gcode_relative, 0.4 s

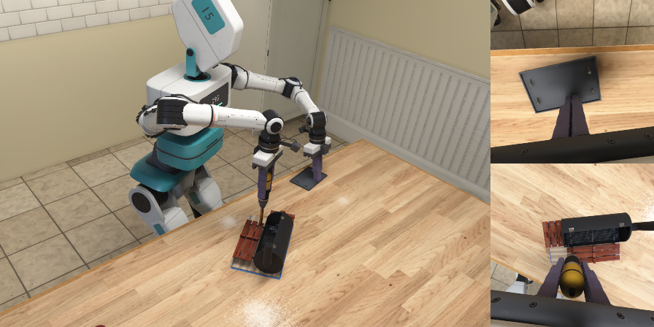R 465 -198 191, 1 -1 -100, 0 -100 1, 36. L 518 223 17, 17 -4 -99, 25 97 1, 2. Base. Camera 935 -1310 1094, -37 75 -55, 88 48 6

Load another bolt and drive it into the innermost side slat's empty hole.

T1 G91 G1 X0.2 Y0.3 Z-4.2 A0.0 B0.0 C0.0 S26.0
T2 G91 G1 X0.0 Y0.0 Z0.0 A0.0 B0.0 C0.0 S0.0
